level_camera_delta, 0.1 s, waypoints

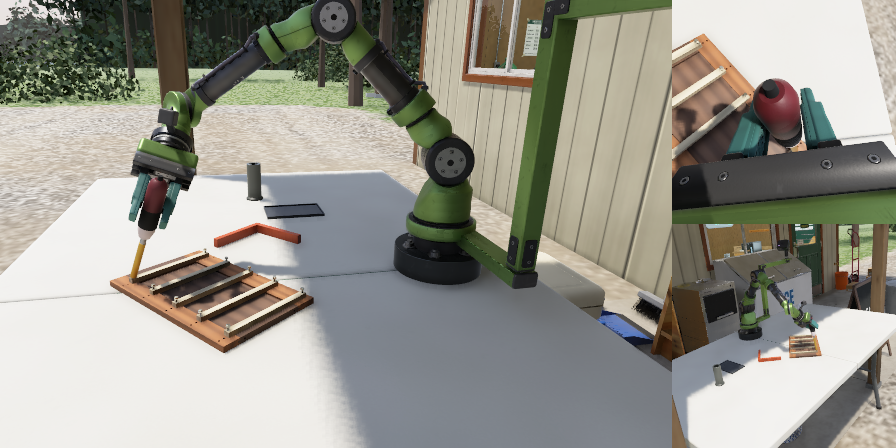R -289 237 706, -7 67 -74, -90 -36 -24, 35. Camera 382, 1 33 94, 100 -2 0

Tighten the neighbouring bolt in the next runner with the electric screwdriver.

R503496499501500500490
